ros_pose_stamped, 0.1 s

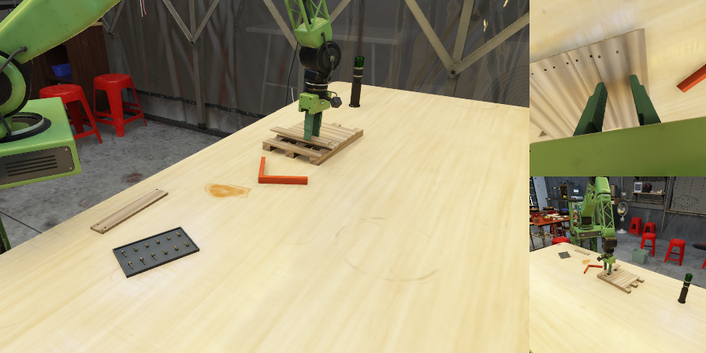R 828 -43 55, -7 -3 -100, -90 -42 8, 37. Base. Camera 161 -978 506, 42 78 -45, 88 -47 0
pose: {position: {x: 0.8285, y: -0.0433, z: 0.0552}, orientation: {x: 0.843, y: -0.537, z: -0.023, w: 0.033}}
gripper: {position: 0.0374}
base: {forward: 0.0000, left: 0.0000, turn_left: 0.000}

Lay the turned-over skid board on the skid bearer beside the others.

pose: {position: {x: 0.8282, y: -0.0438, z: 0.0429}, orientation: {x: 0.843, y: -0.537, z: -0.023, w: 0.034}}
gripper: {position: 0.0003}
